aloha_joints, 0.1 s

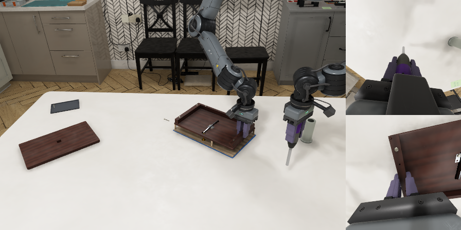R joints 17 22 -81 88 -45 -61 -69, 182 -43 60, 0 0 -100, 19 -98 0, 17. L joints -35 11 -9 121 -40 -84 -37, 196 183 178, 0 0 -100, -100 0 0, 35. Torso joints 659. Base. Camera 1006 594 812, -50 -68 -54, -79 62 -5
[-0.605, 0.192, -0.153, 2.117, -0.690, -1.459, -0.649, 0.37, 0.289, 0.384, -1.420, 1.536, -0.777, -1.070, -1.204, 0.18, 0.659, 0.000, 0.000, 0.000]

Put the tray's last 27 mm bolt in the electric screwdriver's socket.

[-0.606, 0.190, -0.151, 2.119, -0.691, -1.461, -0.650, 0.27, 0.289, 0.385, -1.420, 1.536, -0.777, -1.069, -1.205, 0.00, 0.659, 0.000, 0.000, 0.000]
